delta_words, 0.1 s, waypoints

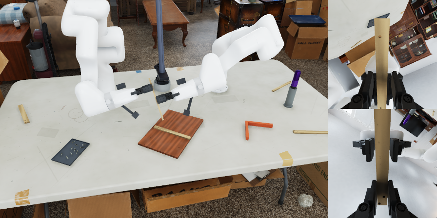R -73 605 1043, 95 -26 18, -3 48 87, 17. L -9 642 1025, -95 26 -18, 3 -48 -88, 30. Camera 861, 0 56 83, 100 0 0

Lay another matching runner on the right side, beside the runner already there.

R right 0 tipaway 0 close 17 L right 1 close 30
